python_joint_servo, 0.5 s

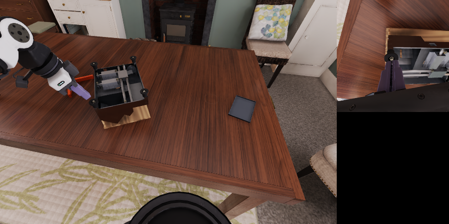R joints -105 100 74 97 62 91 -133, 580 361 188, 26 -25 -93, 70 72 0, 1. Torso joints 507. Base. Head 11 48. Camera 247 15 537, 66 13 -74, 19 -98 0
arm.servo_j([-1.835, 1.741, 1.288, 1.691, 1.086, 1.580, -2.314])
arm.gripper.move(0.001)
torso.move(0.507)
base.move(0.000, 0.000, 0.000)
head.move(0.189, 0.839)

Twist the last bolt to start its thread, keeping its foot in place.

arm.servo_j([-1.721, 1.936, 1.428, 1.725, 1.179, 1.633, -2.631])
arm.gripper.move(0.000)
